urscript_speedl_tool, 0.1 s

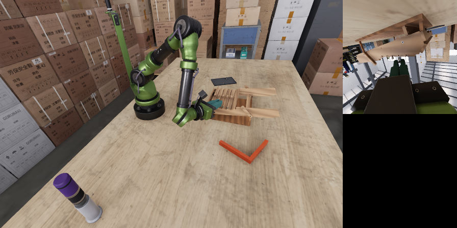R 175 413 606, 80 15 58, -59 -2 81, 6. Camera 504, -6 60 80, 100 10 0

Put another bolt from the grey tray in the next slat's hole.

speedl(in_tool([0.004, -0.005, 0.001, 0.00, 0.00, 0.00]), a=5)
rq_move(255)
